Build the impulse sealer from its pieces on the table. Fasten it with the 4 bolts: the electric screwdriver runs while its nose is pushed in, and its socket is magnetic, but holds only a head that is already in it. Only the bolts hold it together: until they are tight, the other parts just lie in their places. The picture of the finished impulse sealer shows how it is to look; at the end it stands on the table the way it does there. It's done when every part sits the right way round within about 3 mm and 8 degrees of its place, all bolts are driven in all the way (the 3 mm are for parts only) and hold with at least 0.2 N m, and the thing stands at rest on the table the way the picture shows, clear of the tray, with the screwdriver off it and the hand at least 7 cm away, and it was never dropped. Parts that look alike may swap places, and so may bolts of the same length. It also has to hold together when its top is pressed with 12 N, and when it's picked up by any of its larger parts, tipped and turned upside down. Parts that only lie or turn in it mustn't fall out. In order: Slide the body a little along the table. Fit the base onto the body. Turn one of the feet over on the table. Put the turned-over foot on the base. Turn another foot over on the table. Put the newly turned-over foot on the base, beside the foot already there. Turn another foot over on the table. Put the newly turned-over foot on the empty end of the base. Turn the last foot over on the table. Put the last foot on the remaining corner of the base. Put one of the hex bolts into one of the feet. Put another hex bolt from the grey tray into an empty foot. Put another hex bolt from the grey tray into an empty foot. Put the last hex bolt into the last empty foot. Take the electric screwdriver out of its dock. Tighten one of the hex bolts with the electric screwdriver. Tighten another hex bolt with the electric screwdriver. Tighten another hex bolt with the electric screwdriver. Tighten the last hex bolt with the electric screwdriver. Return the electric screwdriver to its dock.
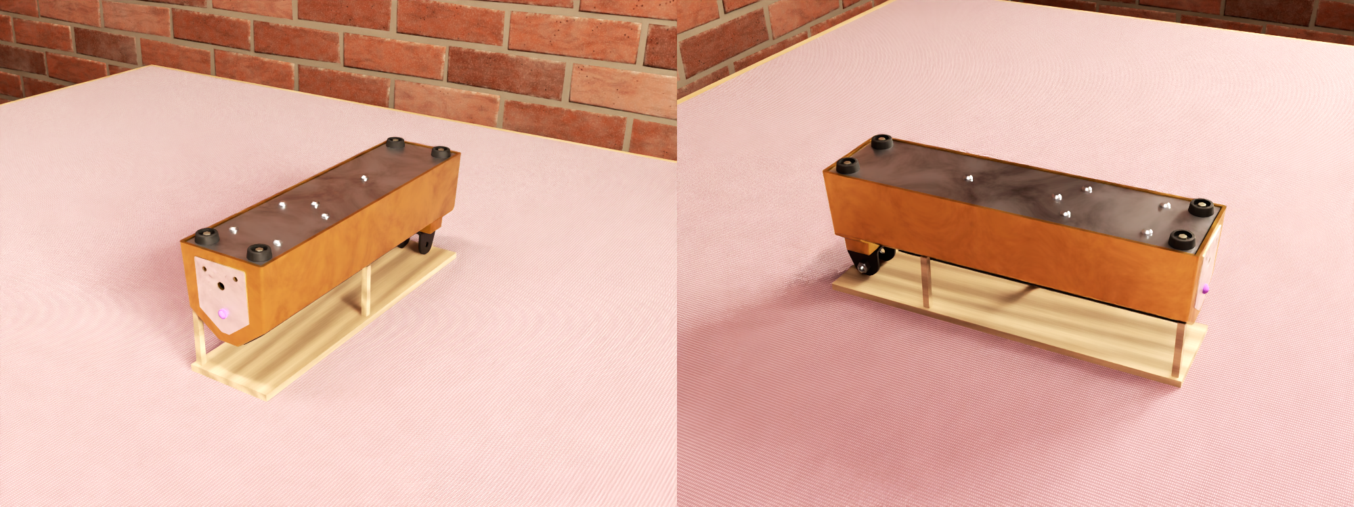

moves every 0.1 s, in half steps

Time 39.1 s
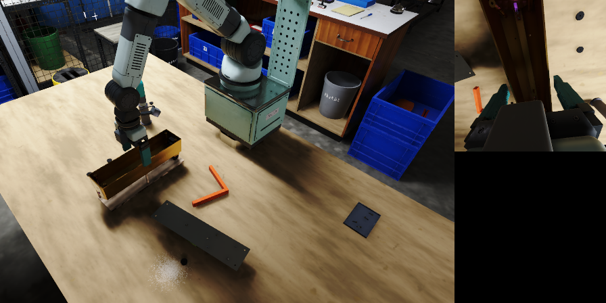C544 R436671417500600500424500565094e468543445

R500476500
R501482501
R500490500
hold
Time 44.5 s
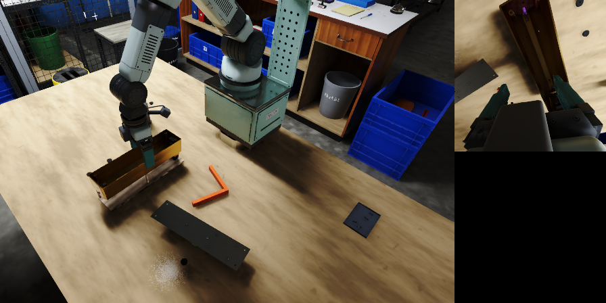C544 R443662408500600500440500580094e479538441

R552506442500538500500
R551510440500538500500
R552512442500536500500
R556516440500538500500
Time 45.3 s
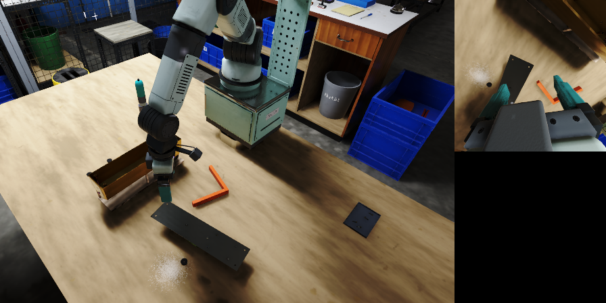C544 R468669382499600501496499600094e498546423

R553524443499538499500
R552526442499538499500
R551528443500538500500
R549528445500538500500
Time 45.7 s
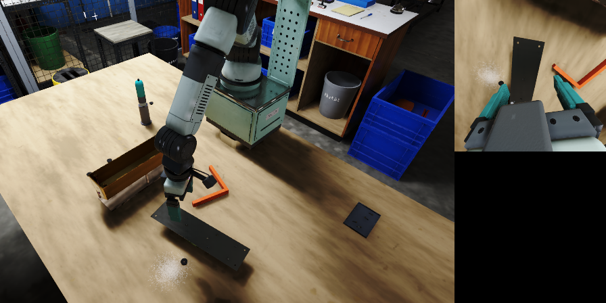C544 R479674370500600500525500597094e508553414

R547528448500536500500
R547530450500534500500
R536528462499528501500
R525524477499522501500
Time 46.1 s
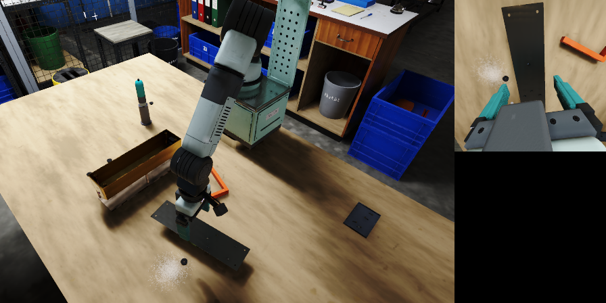C544 R488680360500600501548500588094e516562408

R514516485499514499500
R507508493
hold
hold
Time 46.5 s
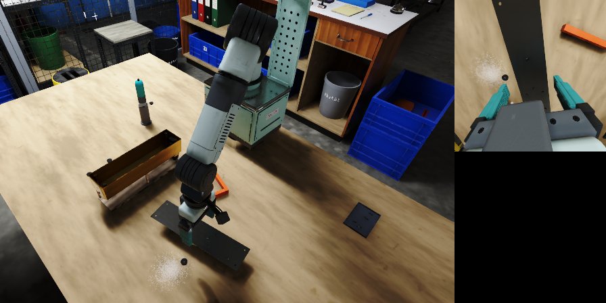C544 R490682358500600500553500585094e517564407

hold
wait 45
R500508503
R500520503501500501492
R500528503
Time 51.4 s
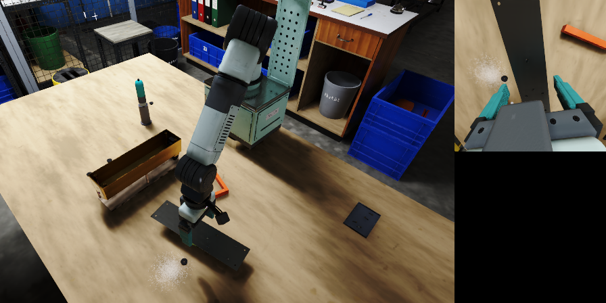C544 R490683358500600500553500585094e517565407

R500528503
R500524503
R501518501
R503510500
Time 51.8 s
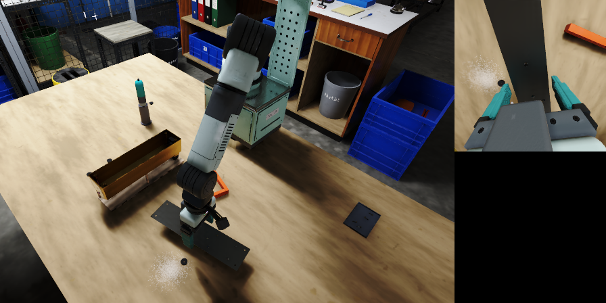C544 R490689359500600501553500585086e517569405

hold
hold
R500500500500500500460
R500500500500500500460
R500500500500500500460
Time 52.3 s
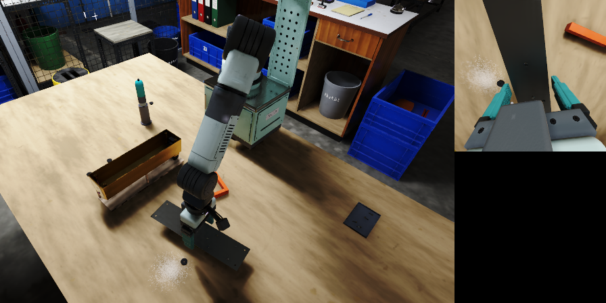C544 R490690359500600501553500585078e517569405

R500500500500500500460
R500500500500500500490
R500500500500500500490
R500500500500500500490
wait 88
R499494501
R499486501500502500500
R496476504499506499500
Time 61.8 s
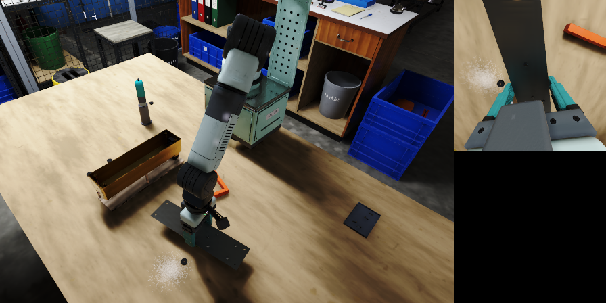C544 R490689359500600501553500585074e517568405

R493464510499510499500
R481456520500520500500
R474452528500528500500
R466452536500534500500
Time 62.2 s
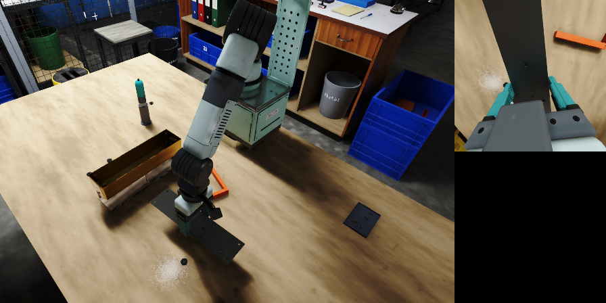C544 R487681363500600500564500577074e516561409

R463450539500538500500
R462456541501540501500
R460460542501538501500
R458460545500538500500
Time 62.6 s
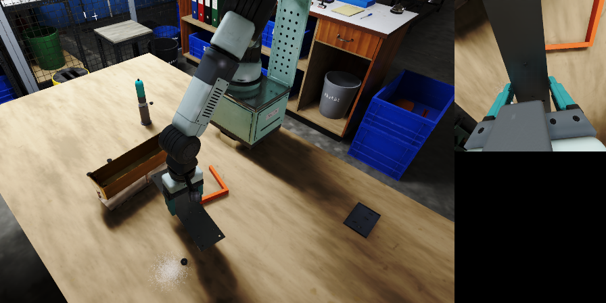C544 R479671372500600500583500555074e515553414

R456462544500538500500
R458464545500538500500
R456464547500538500500
R456466547500538500500
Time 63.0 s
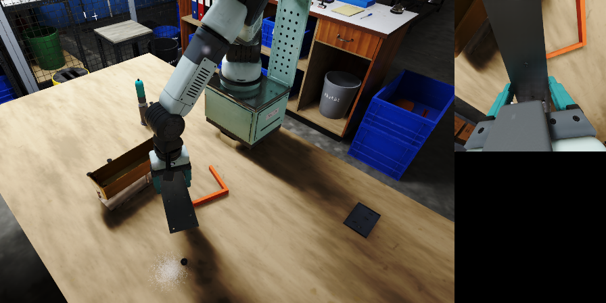C544 R470664381500600500595500530074e513547419

R455470548501540499500
R455474548501540499500
R453474550500540500500
R455476548500538500500
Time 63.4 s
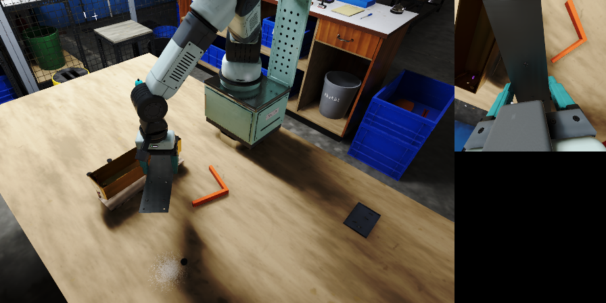C544 R461659390501600500600499504074e509543423

R456476547500538500500
R452478551501538501500
R451480552501538501500
R448482553500538500500
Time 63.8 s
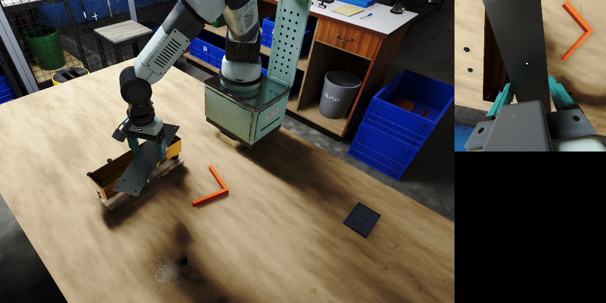C544 R450654402500600501596500472074e506541425

R448486550500538500500
R450496547500538500500
R457508542500538500500
R466524536500532500500
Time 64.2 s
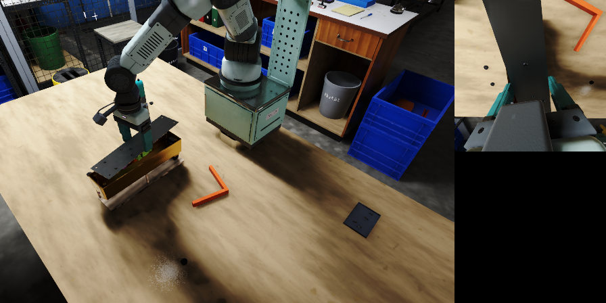C544 R439653412501600500585499447074e500542426

R474536528500526500500
R485544516501516501500
R492546509501510501500
R497542503
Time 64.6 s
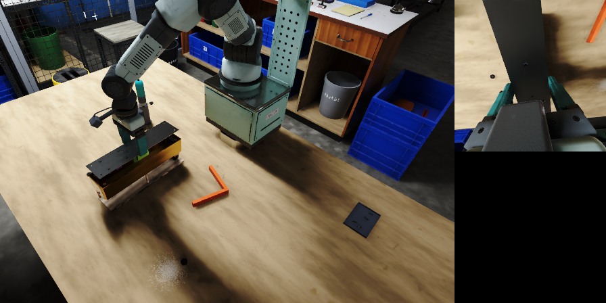C544 R435662416500600501576500435074e494547423

R499534501
R500524500
R500516500
R500508500
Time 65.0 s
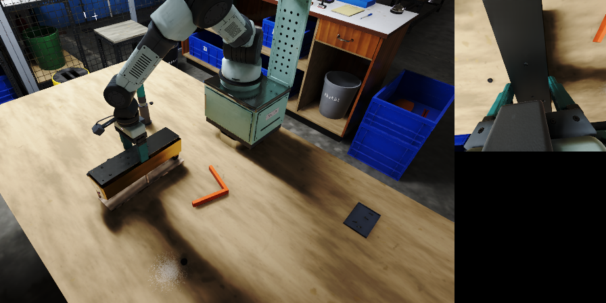C544 R435669417500600501576500435074e491551421

hold
hold
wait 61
R500500500
R500502500
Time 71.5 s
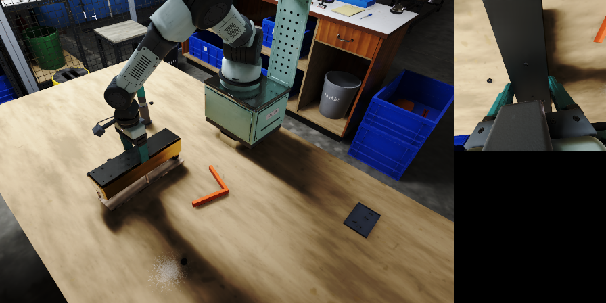C544 R435669416500600501576500435074e491551421

R500504500
R500504500
R501504499
R500502500
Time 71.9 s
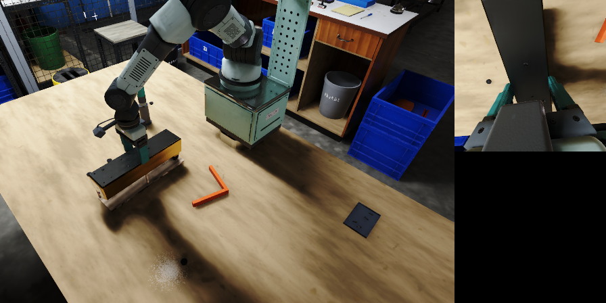C544 R435671416501600501576500435074e490552421

R500502500
R500502500
R500498500
hold
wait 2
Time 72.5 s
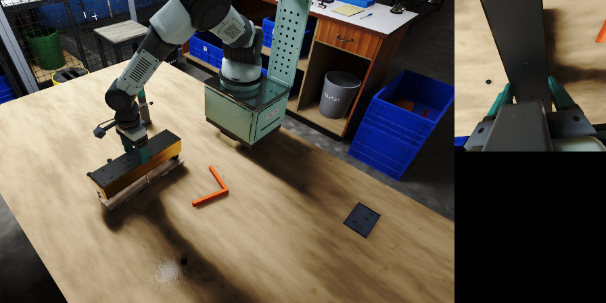C544 R435671416500600501576500435074e490552421

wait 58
R500500500500500500514
R500500500500500500505
hold
hold
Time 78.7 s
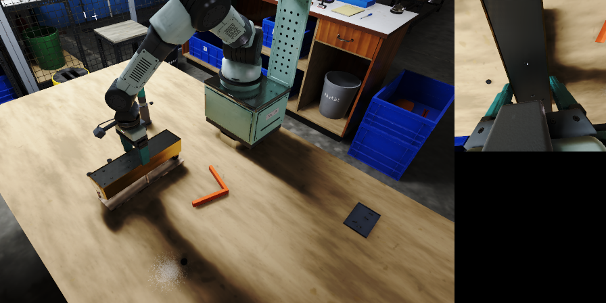C544 R435671416500600501576500435079e490552421

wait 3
R500502500
hold
hold
R500502500500500500492
hold
hold
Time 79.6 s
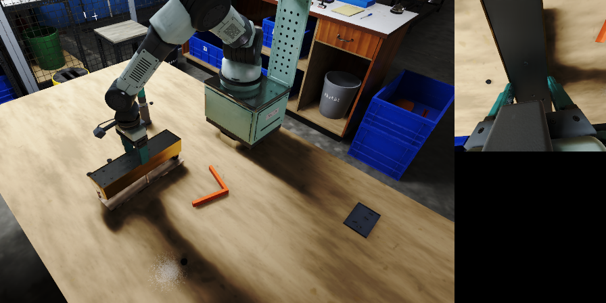C544 R435671416500600500576500435071e490552421

hold
hold
R500500500
hold
R500498500
hold
R500498500
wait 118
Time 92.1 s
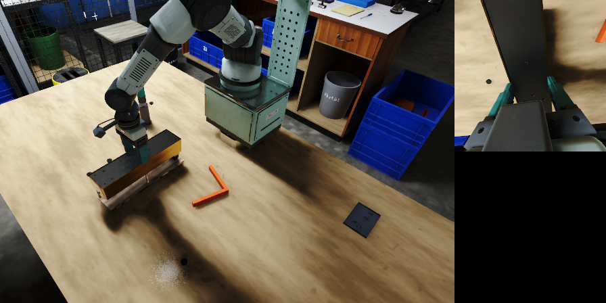C544 R435671416500600501576500435071e490552421

R500494500
R499490501499500501465
R493484504496498502500
R483482509493494502500
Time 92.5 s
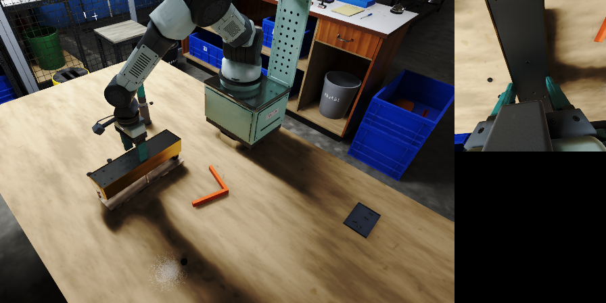C544 R434668417500600499577499436057e490550422

R469480518487488505500
R456482527482482508500
R446488534476478508500
R442496536473476508500
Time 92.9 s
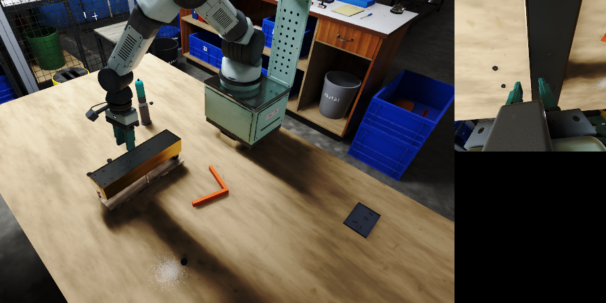C544 R425665423496599484585495447036e481544433

R443504534472474509500
R443512537473474511500
R443522537473474511500
R449532534472474509500
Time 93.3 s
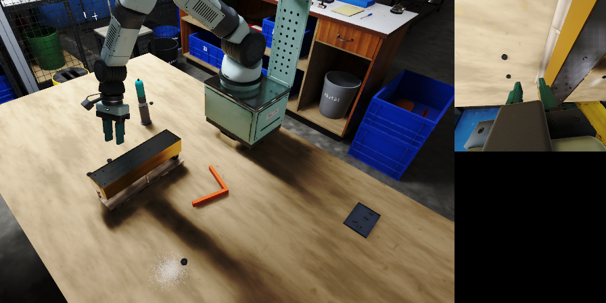C544 R413668430494593464593493465036e463545450

R451536531472476509500
R456542530472476509500e425554559
R464548524472474509500
R471556522471474511500
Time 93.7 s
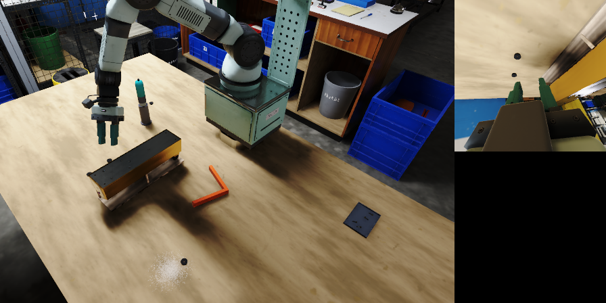C544 R404678436497583445599494485036e447556463

R481556515473476511500
R485556510475478509500
R490550505479480508500
R494540503483486506500
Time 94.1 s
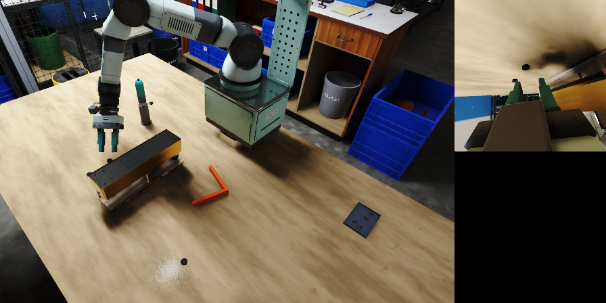C544 R401689438502573431600499501036e436571473

R497524500492492503500
R499510499496496502500
hold
R499502501
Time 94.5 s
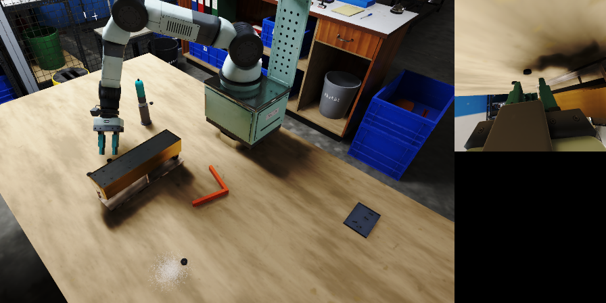C544 R401691438503571429600500504036e434576475

hold
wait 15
R500500500500500500496
R500506497
R501514493500500500496
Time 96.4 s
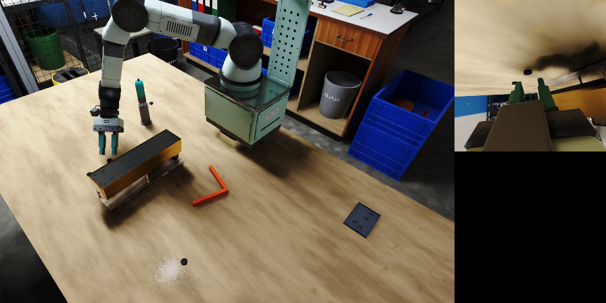C544 R401692438503571429600500504032e434577475

R501520490
R498522490
R498520493
R498514496
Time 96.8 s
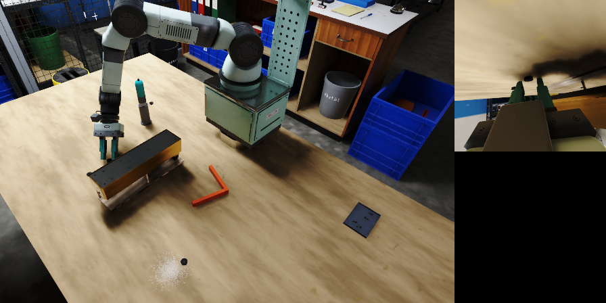C544 R401696436503571429600500504028e433581474

hold
hold
R500500500500500500496
hold
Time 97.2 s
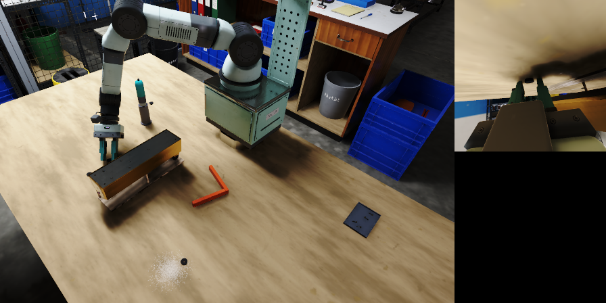C544 R401697435503571429600500504028e432581474

hold
R500500500500500500496
hold
R500500500500500500496
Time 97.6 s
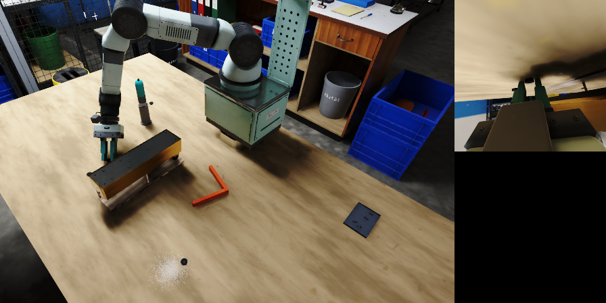C544 R401697435503571429600500504021e432581474

hold
R500500500500500500496
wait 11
R500498500
R500494500503500500500
R500494500508500500500
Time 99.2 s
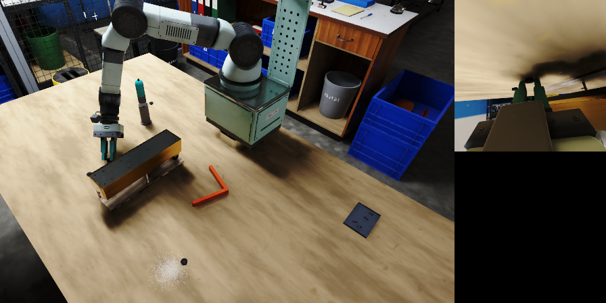C544 R401696435503571430600500504018e433581474

R500496503517500499500
R499500504527500501500
R499502504534500502500
R500504506537500502500
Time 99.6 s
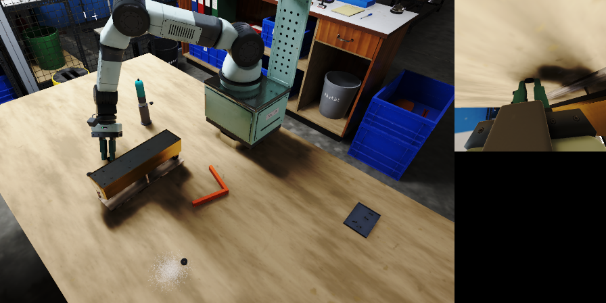C544 R400696436502584446600500504018e436575465

R500504506538500500500
R500504506540500502500
R499504507540500502500
R500504508538500500500
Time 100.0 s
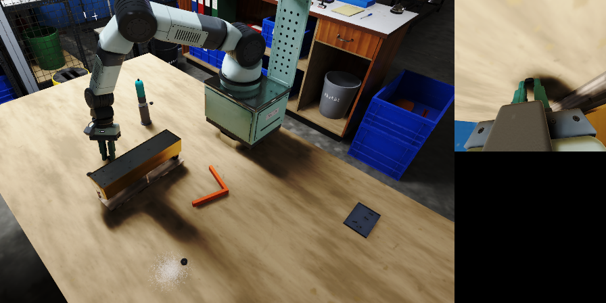C544 R400697438501596472600500503018e443573450

R502502507538500500500
R500502506537500502500
R499502501534500502500
R500504497523500502500
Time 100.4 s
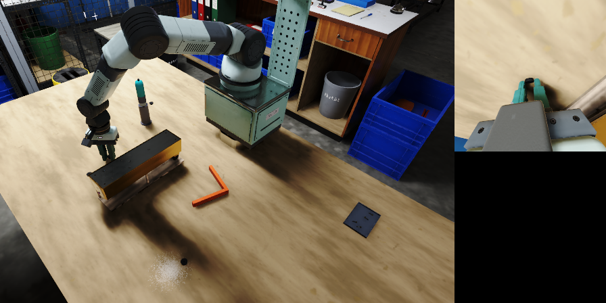C544 R400698439501600495600500503018e452577434

R500504492513500501500
R500504489
R501504484
R501506484
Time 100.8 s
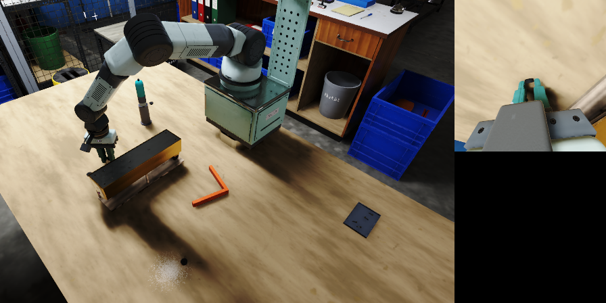C544 R400698436500600501600500503019e455580429

R502508483
R502508483
R501508484
R501506484
